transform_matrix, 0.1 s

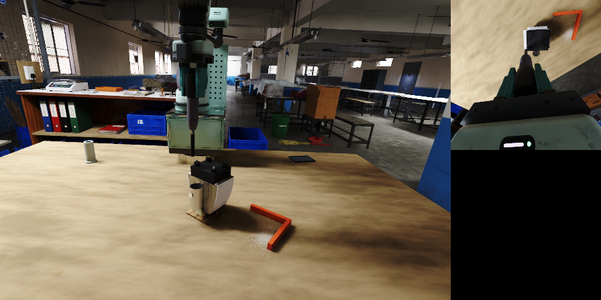R 454 39 360, -1 0 -100, 50 87 -1, 37. Camera 1076 125 413, -95 1 -32, 0 100 4
matrix: -0.867 0.499 -0.007 0.454 0.499 0.867 -0.004 0.039 0.004 -0.007 -1.000 0.360; gripper: 0.037

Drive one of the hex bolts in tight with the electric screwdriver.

matrix: -0.867 0.499 -0.007 0.456 0.499 0.867 -0.004 0.042 0.004 -0.007 -1.000 0.360; gripper: 0.000
